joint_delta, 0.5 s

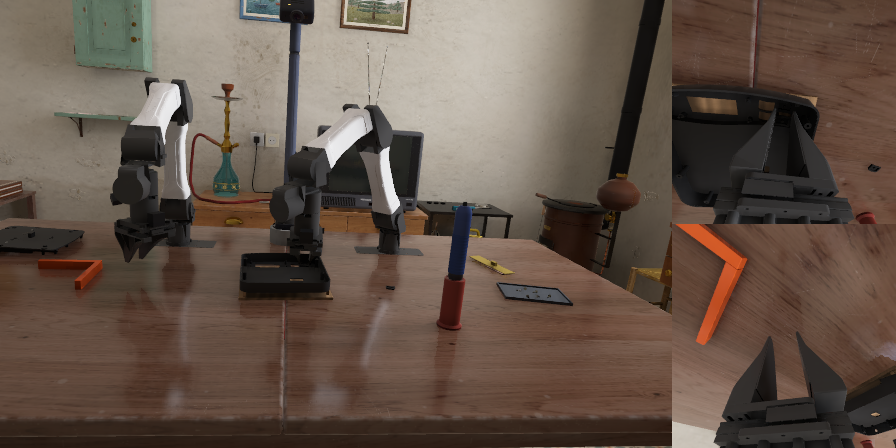R joints -1 7 114 59 89 -52, 326 -338 46, 0 1 -100, -78 63 1, 31. L joints 43 28 92 67 85 41, 267 44 32, -15 1 -99, 3 100 1, 21. Camera 1360 -9 386, -97 11 -23, 10 99 7

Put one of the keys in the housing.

L495501514487495497499
